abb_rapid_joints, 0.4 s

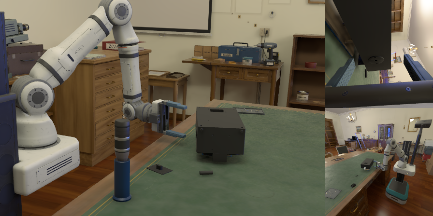R joints 32 43 130 -108 87 86, 329 -418 91, -24 -97 -2, -4 -1 100, 93. Torso joints 380. Base. Camera -927 -875 461, 89 38 -24, 40 -92 3
MoveAbsJ [32.1,42.7,130.4,-108.1,86.7,85.5], vmax, fine, tool0;
g_MoveTo 92.7;
Set_torso [380.0];
Set_base [0.0,0.0,0.0];

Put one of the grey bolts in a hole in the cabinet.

MoveAbsJ [29.9,37.4,125.5,-92.7,80.2,85.3], vmax, fine, tool0;
Set_base [-0.1,0.0,0.0];
